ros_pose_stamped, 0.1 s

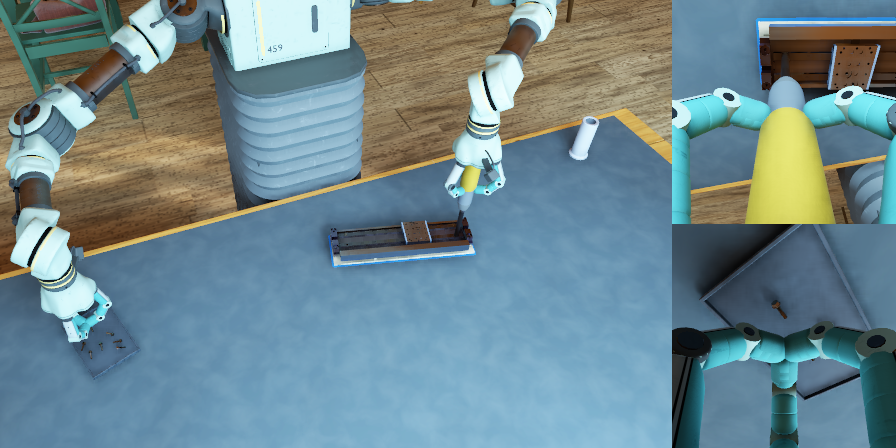R 470 -559 32, 0 0 -100, 71 70 0, 0, tips 0 -6 131, 6 3 132, -5 3 132. L 512 232 162, 1 -1 -100, 26 -97 2, 24, tips 0 23 132, 16 -9 132, -17 -9 132. Base. Camera 1218 -331 986, -63 24 -73, 36 93 0
right_pose: {position: {x: 0.4700, y: -0.5587, z: 0.0321}, orientation: {x: 0.388, y: 0.922, z: 0.002, w: 0.001}}
right_gripper: {position: 0.0000}
right_thumb: {thumb_x: 0.0000, thumb_y: -0.0060, thumb_z: 0.1315}
right_index: {index_x: 0.0056, index_y: 0.0033, index_z: 0.1319}
right_middle: {middle_x: -0.0053, middle_y: 0.0033, middle_z: 0.1320}
left_pose: {position: {x: 0.5117, y: 0.2318, z: 0.1621}, orientation: {x: 0.991, y: 0.131, z: 0.005, w: 0.007}}
left_gripper: {position: 0.0239}
left_thumb: {thumb_x: 0.0000, thumb_y: 0.0226, thumb_z: 0.1319}
left_index: {index_x: 0.0161, index_y: -0.0089, index_z: 0.1321}
left_middle: {middle_x: -0.0167, middle_y: -0.0087, middle_z: 0.1317}
base: {forward: 0.0000, left: 0.0000, turn_left: 0.000}

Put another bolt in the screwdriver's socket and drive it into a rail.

right_pose: {position: {x: 0.4703, y: -0.5587, z: 0.0319}, orientation: {x: 0.388, y: 0.922, z: 0.002, w: 0.000}}
right_gripper: {position: 0.0045}
right_thumb: {thumb_x: 0.0000, thumb_y: 0.0065, thumb_z: 0.1218}
right_index: {index_x: -0.0109, index_y: -0.0067, index_z: 0.1160}
right_middle: {middle_x: 0.0114, middle_y: -0.0068, middle_z: 0.1161}
left_pose: {position: {x: 0.5109, y: 0.2325, z: 0.1561}, orientation: {x: 0.991, y: 0.131, z: 0.004, w: 0.007}}
left_gripper: {position: 0.0088}
left_thumb: {thumb_x: 0.0010, thumb_y: 0.0076, thumb_z: 0.1211}
left_index: {index_x: -0.0020, index_y: 0.0061, index_z: 0.1151}
left_middle: {middle_x: -0.0001, middle_y: -0.0019, middle_z: 0.1200}
base: {forward: 0.0000, left: -0.0001, turn_left: 0.000}
